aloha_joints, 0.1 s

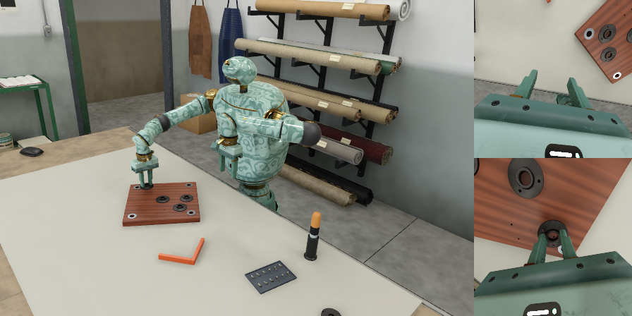R joints 84 15 -71 70 108 -119 2, 600 -94 71, 0 0 -100, 100 -1 0, 27. L joints 131 62 -104 120 143 -113 94, 438 282 233, 0 0 -100, 0 -100 0, 60. Torso joints 229. Base. Camera 1249 1229 863, -61 -67 -42, -75 66 4
[2.281, 1.087, -1.820, 2.089, 2.502, -1.980, 1.635, 0.54, 1.470, 0.268, -1.231, 1.220, 1.893, -2.081, 0.027, 0.24, 0.229, 0.000, 0.000, 0.000]

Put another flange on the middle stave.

[2.281, 1.087, -1.820, 2.089, 2.502, -1.980, 1.635, 0.54, 1.467, 0.266, -1.230, 1.216, 1.888, -2.077, 0.022, 0.00, 0.229, 0.000, 0.000, 0.000]
